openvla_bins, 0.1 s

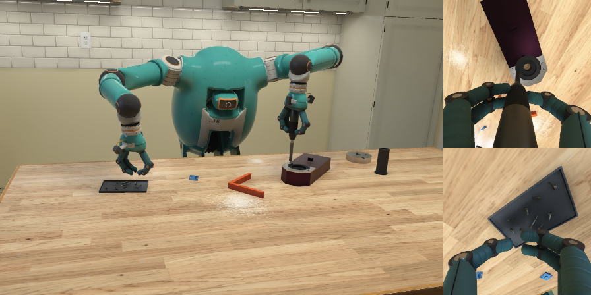R -275 86 1400, 2 91 42, -90 -17 41, 11, tips 0 -15 130, 12 13 131, -12 13 131. L 246 -48 1499, -6 96 28, 56 27 -79, 21, tips 0 20 129, 12 -17 131, -12 -17 131. Base. Camera 527, 4 -96 -28

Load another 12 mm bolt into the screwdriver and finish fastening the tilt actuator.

120 133 125 126 132 134 22 128 128 128 128 128 128 128 128 128 128 128 128 128 128 128 12 128 128 128 128 128 128 128 128 128 128 128 128
